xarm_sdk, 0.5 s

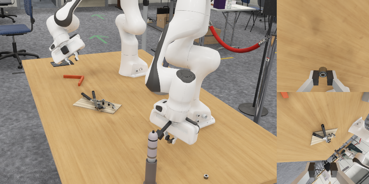R 477 -186 946, -27 65 -71, -74 34 59, 28. L 291 610 859, 6 -14 -99, 45 -88 15, 15. Camera 856 1509 1522, -39 -83 -41, -91 41 4
right.set_servo_cartesian([476.6, -185.6, 946.1, 140.7, 22.6, -132.2])
right.set_gripper_position(298)
left.set_servo_cartesian([291.4, 609.6, 859.3, 171.5, 0.4, 26.8])
left.set_gripper_position(159)

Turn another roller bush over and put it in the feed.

right.set_servo_cartesian([471.8, -67.7, 944.2, 94.6, 29.5, -155.6])
left.set_servo_cartesian([355.3, 511.8, 912.8, 156.3, 6.1, 35.9])
left.set_gripper_position(1)
